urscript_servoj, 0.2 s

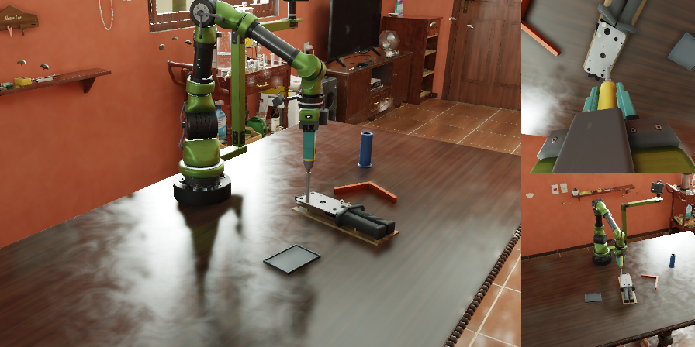R joints 37 2 51 118 -21 70 -30, 315 72 178, 2 0 -100, 43 -90 1, 31. Camera 1021 -1156 658, -54 76 -36, 82 58 1
servoj([0.6490, 0.0401, 0.8912, 2.0607, -0.3679, 1.2167, -0.5162])
rq_move(172)

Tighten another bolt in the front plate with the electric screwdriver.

servoj([0.6541, 0.0250, 0.8863, 2.0468, -0.3619, 1.2491, -0.5432])
rq_move(199)
